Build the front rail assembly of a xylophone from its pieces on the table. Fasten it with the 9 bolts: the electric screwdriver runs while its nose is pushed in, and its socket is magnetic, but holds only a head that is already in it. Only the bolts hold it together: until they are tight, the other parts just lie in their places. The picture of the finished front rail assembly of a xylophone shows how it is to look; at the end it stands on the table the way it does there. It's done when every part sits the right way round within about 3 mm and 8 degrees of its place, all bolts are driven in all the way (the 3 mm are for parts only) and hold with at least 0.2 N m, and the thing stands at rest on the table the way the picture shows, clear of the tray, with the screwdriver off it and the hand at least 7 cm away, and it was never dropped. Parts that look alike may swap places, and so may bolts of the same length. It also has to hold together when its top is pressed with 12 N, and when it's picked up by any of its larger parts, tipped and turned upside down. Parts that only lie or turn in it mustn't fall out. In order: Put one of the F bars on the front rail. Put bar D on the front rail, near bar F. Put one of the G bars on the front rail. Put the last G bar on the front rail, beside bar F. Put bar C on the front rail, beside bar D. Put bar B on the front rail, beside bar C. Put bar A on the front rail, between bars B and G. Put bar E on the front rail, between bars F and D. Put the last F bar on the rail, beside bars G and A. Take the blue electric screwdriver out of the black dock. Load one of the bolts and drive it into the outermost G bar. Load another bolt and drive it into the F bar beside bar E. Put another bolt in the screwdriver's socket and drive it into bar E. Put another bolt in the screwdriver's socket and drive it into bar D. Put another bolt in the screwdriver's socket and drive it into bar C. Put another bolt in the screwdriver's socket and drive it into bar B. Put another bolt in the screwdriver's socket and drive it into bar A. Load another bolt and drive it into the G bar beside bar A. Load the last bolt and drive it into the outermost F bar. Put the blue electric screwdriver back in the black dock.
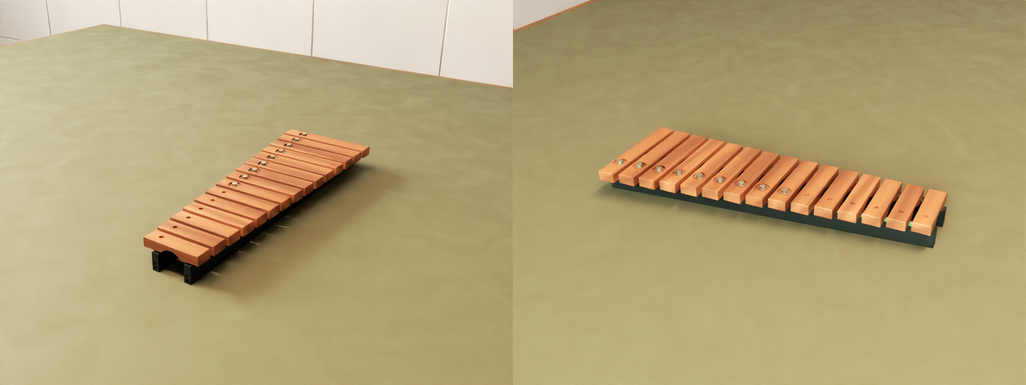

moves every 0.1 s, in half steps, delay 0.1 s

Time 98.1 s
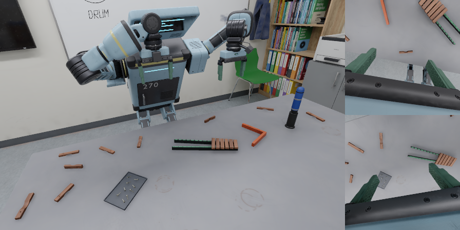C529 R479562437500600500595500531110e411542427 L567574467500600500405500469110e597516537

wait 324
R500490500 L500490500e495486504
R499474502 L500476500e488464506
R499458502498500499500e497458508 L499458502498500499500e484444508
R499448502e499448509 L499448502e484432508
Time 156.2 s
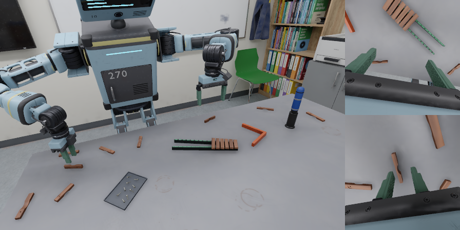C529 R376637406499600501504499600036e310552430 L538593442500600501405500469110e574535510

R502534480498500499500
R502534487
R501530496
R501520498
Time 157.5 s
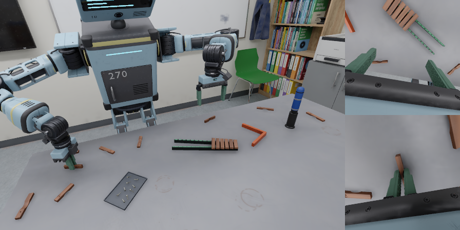C529 R377645403500600500505500600007e313556428 L538593442500600501405500469110e574535510

hold
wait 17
R500498500 L498500499499502502500
R500492500 L492498497498506503500
R503484500500498500500 L483496493497512508500
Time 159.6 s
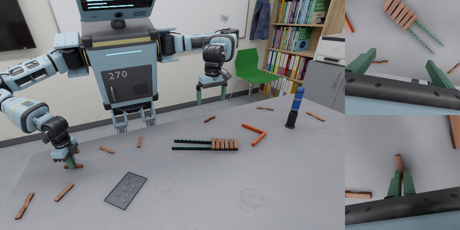C529 R377644403500600500505500600006e313555428 L538593441499600500404499471110e574535510

R510474500501494498500 L472496487495520511500
R522466501501484496500 L461494482491528516500
R542460503501470491500 L446492476489538522500
R561458505502460487500 L438492473485544524500
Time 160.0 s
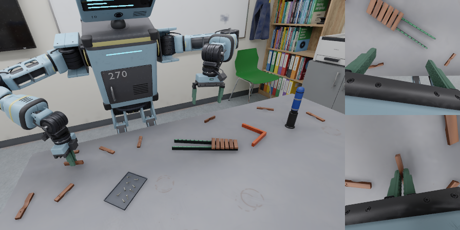C529 R382637403503600501492499600006e313554427 L529592438486599495401486492110e573536508

R573462506502452484500 L438494473484544523500
R580464506500448483500e528492471 L440494474482542522497
R587462506497444480500 L438496473479542522500
R590458506496442478500 L437496472476542522496
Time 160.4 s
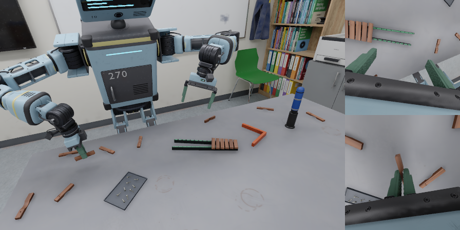C529 R399629404515599504455503589006e319552421 L516591432468594490408471527107e572538504

R591458504495440476500 L435496470472542522500
R589458503492442477500 L435496470469542522500e494514481
R585460505491444479500 L438498473470538521500
R583462505489446477500e542494473 L441498472469536519495
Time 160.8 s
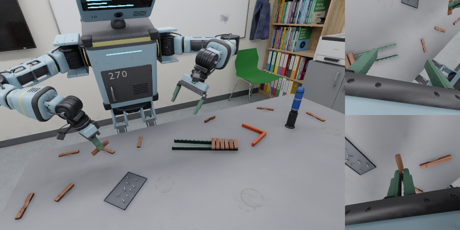C529 R418620405528595509422517561006e328552415 L502590425449584483427468560104e571542500

R584460504488446476500 L441504472466536520500
R586458503483446475500 L438508473463536517500
R588458504482446474500 L438514473460534518500
R585460505482448474500 L442520475461532516500
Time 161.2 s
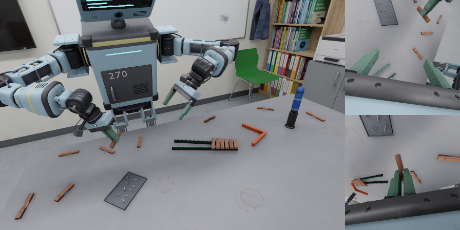C529 R437611406541590513410537522006e339552409 L489592419433571478450479584099e569549495

R583462505480450473500e547500480 L446522479465526514500
R578468505480454476500 L451522479469520512500e484534478
R573480506482462480500 L451526479476516510500
R567492506486470482500 L451526482484512505500
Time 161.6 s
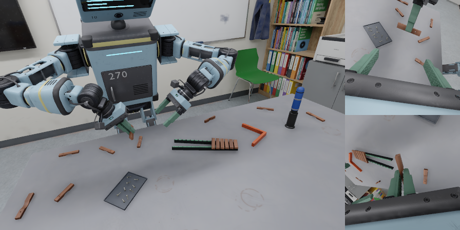C529 R455604408551584517417553485006e350552405 L477596414423559475467497594099e565558490

R550512509491480489500 L461528486
R534518505495490494500 L471520489497500500500
R519518504 L482514494
R511514505 L487508498
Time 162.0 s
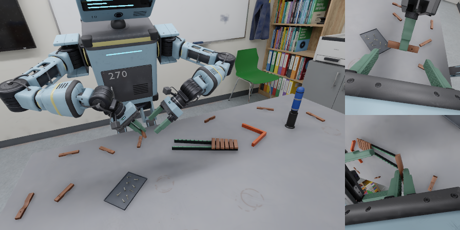C529 R463607409554582519422557475006e356556405 L470601412422557475469499595099e562562485

L494504498
hold
hold
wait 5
R500500500498500499500
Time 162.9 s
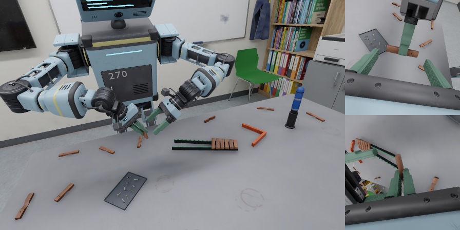C529 R463608410554582518422557475006e357556405 L470602411422557475469499595099e561562485

hold
hold
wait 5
L496504499
L490508497
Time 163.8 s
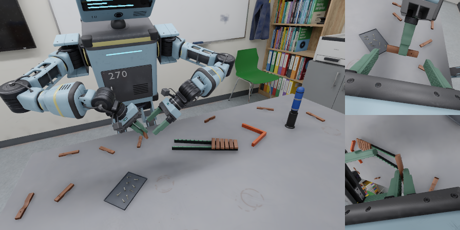C529 R463608410554582518422557475006e357556405 L470602411422557475469499595099e561562484

L481514496
L475518494
L473520493500498500500
L476518492e488504482
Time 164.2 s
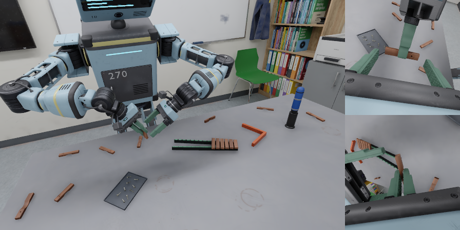C529 R463608409554582518422557475006e357556405 L465605410422557475469499595099e558564481

L482514494
L488508496
L494502498
hold
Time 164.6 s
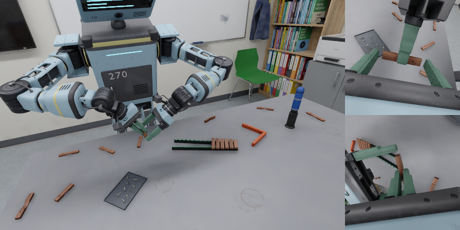C529 R463608409554582518422557475006e357557405 L461608409422557474468499595099e557565479

hold
L500500500500500500474
hold
hold
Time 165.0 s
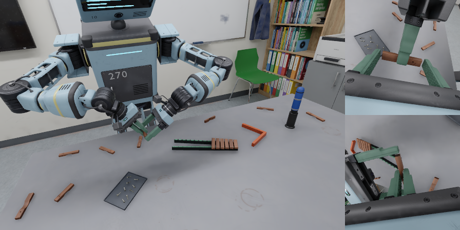C529 R463608410554582518422557475006e357557405 L461608409422557474468499595082e557565479

L500500500
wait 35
R500500500500500500520
hold
hold
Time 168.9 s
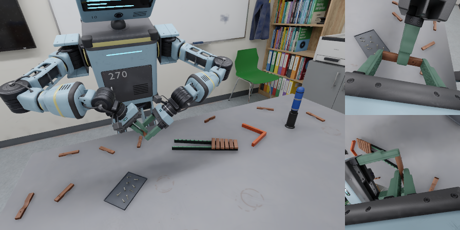C529 R463608410554582518422557475022e357557405 L461608409422557474468499595082e557565479

hold
hold
R498496499 L504504501
R494490498 L508510503
R486484499500502503500 L515518503503498500500
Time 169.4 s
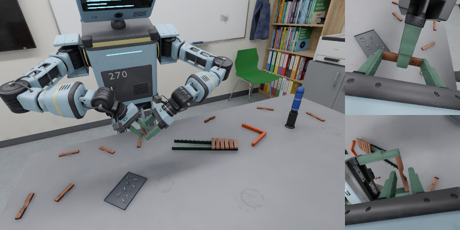C529 R463608409554582518422557475026e356556405 L462608409422557474468499595082e557565479

R480484503501502506503 L521524505507494500500
R477496515499504512500 L531526508517488497500
R474512533498508520505 L539524511528480496500
R469534549497514532500e523480492 L546520511538472495500
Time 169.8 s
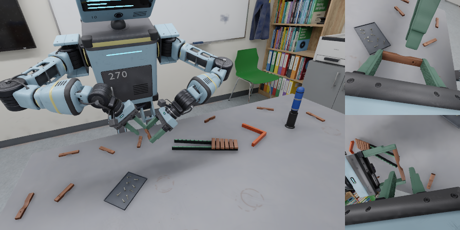C529 R458606412549586516418552477034e355553404 L468613411425561474461491592082e559565482

R466556567497518542500 L546516511542466496500e515466506
R467566577494520545500 L548514512545462493500
R465568579492522546500 L549512514546458491500
R468566571491520540500 L551510515546456491500
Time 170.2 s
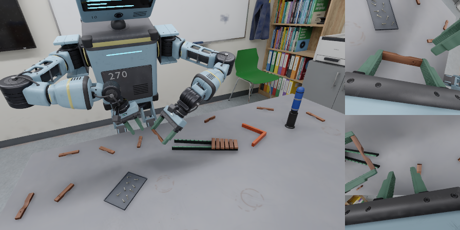C529 R451618426523597507404524488034e367553403 L478617413434571477438466571082e562558484

R476560557494516533505 L552508513545454493500
R484554540495512524500 L551506512540454492500
R490548525497508515500 L549506511536454491500
R496536512497504508497 L549502511534452490500
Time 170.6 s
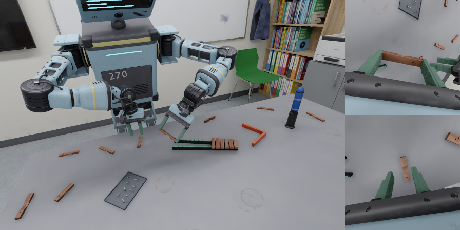C529 R446631437502600501400502498039e378559404 L489619416446582480418454533082e565553486

R499526504 L552504513537450490500e506470505
R499514502 L552502513535448489500
R500504500 L552502513533446489500
L549504514528446488500
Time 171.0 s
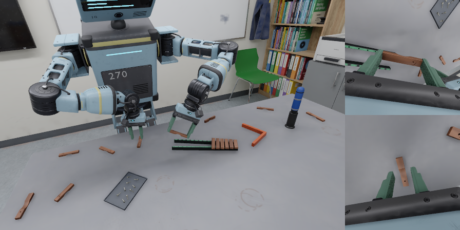C529 R446635438500600500400500499036e380561405 L500619419460590485410458487082e566547488

L548504512525448489500
L549506511524448488500
L551510512523444485500e502484501
L549516514522442484500
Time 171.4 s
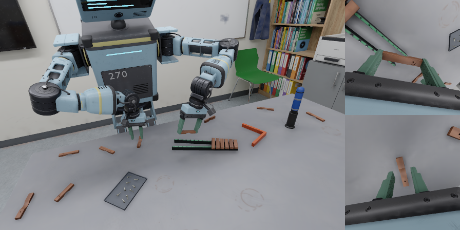C529 R446635438500600500400500499036e380561405 L511620422473596489421472445082e567544489

L548518512517442483500
L548522512515442483500
L545520513512444484500
L541524512511450485500e498498496
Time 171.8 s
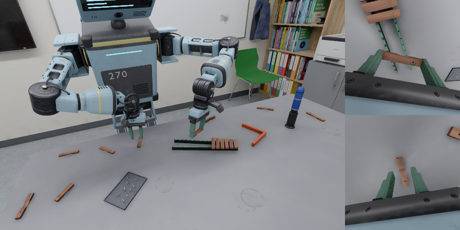C529 R446635438500600500400500499036e380561405 L522625425490599494451489414082e567544489

L537530510509456487500
L528534506505466489500
L516536505503480492500
L508530503502490497500
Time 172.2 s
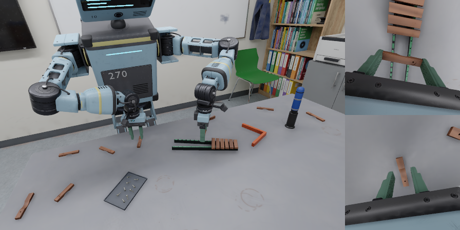C529 R446635438500600500400500499036e379561405 L529631427500600498478498403082e566546488

L502522501
L500514500
hold
hold
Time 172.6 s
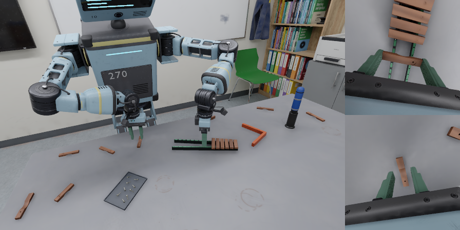C529 R446635438500600500400500499036e379560405 L529636427501600499480499402082e566548487

hold
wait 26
R500504500
R501510498 L498504499
R504520498 L498508499
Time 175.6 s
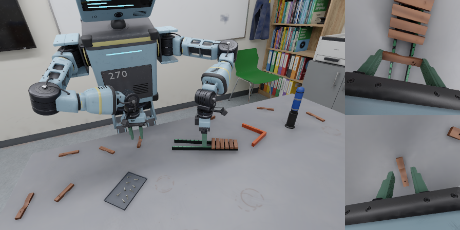C529 R446636438500600500400500499036e380561405 L529635427501600499480499402082e566548487

R504530498 L501512498
R503534500 L501516498
R503532500 L501518498497498500500
R502526501 L501516498
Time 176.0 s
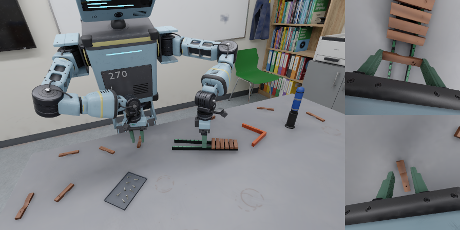C529 R447642438500600500400500499036e381565406 L529638427501600499480499402082e565550486

R500516500500502500500 L500512500500500500500
L500508500
R500502500 L500506500
hold
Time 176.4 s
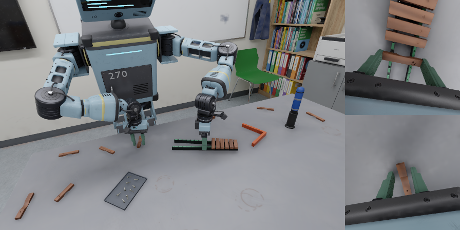C529 R447645438500600500400500500036e381566407 L529641426501600498480498402082e565551486

hold
R500500500500500500472 L500500500500500500514
L500500500500500500509
hold
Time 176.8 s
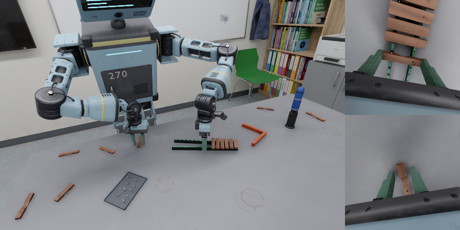C529 R447645438500600500400500500021e381566407 L529641426501600498480498402095e565551486

hold
hold
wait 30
R500494500 L500494500
R500488500501500498500 L500486500e503486500
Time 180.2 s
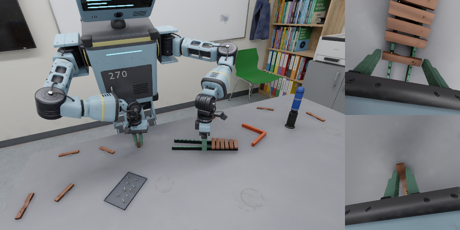C529 R447645438500600500400500500015e381566407 L529641426501600498480498402091e565550486

R504478495505502496500 L498474499499500502500
R507468490510506493500e481480492 L496466499498502503500
R515464483518510486500 L490460497489506509500
R521466478525516479500 L478460496480510518500
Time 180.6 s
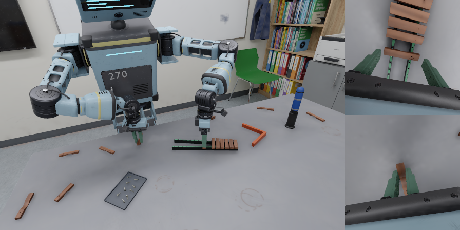C529 R449639436506600507400505504015e376563405 L528634426497600494479494403091e567547489

R529468469536522474500 L469466495472514524500
R537468463542524469500 L461470492463516530504
R538470458545524468500 L454472492455518534500
R536472460547524470500 L451470492450520535500
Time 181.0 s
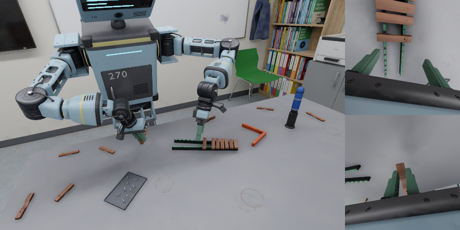C529 R456632428529590533406521525015e364566406 L520627424475592470472463411095e572548502

R535472459547522472500 L450470494447520536500
R534472460546520474500 L453468493448518534506
R529476467540516479500 L462472495456514527500e504508532
R523480472533512485500 L471480496466510520500
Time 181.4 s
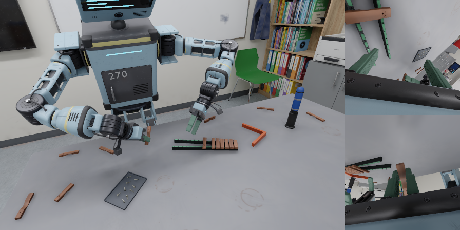C529 R463626420550567554416526547015e362575410 L510620423450567445474428435101e573551513

R520482475531510488500 L475482497471508516500
R518484478528508488500 L480484498474506516504e497534525
R516486482523506489500 L483486500476504512500
R512488484519504491500 L483490500480504510500
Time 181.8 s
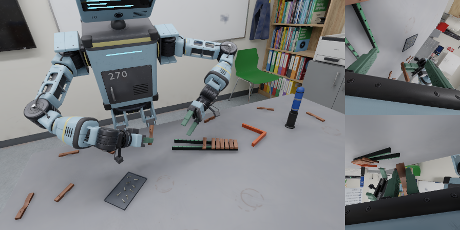C529 R467622415559550563421522557015e365580412 L506617423441549436481414452105e573557518

R511490485519504494500 L481486499480504510500
R509492484519504494500 L484488498480504510500
R511490485517504493500 L484488498479504509500
R512488484520504492500 L481486499477504511500
